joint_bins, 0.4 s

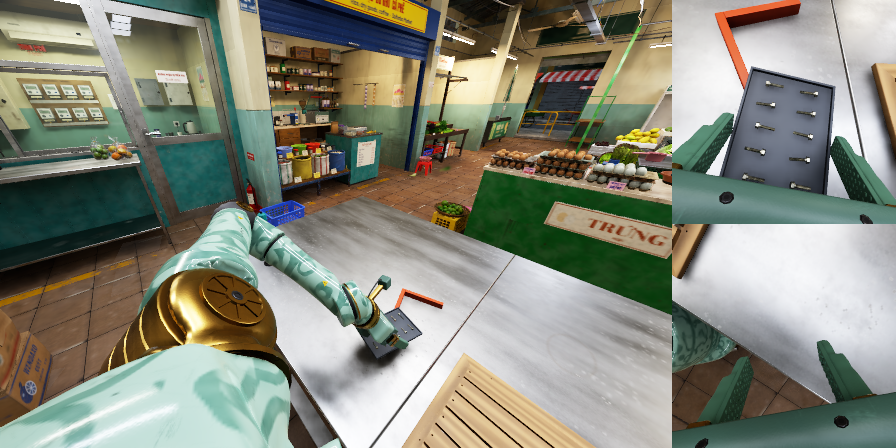R joints 25 51 -8 121 117 -135 25, 420 -322 134, 10 18 -98, 87 -50 0, 64. L joints 56 83 -85 129 29 -55 94, 434 366 59, 64 0 -77, 0 -100 0, 96. Torso joints 284. Base. Head 63 29. Camera 129 86 586, 40 78 -48, 89 -46 0

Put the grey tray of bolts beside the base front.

130 128 126 129 128 128 130 149 128 129 128 127 127 131 127 199 128 140 67 154 128 128
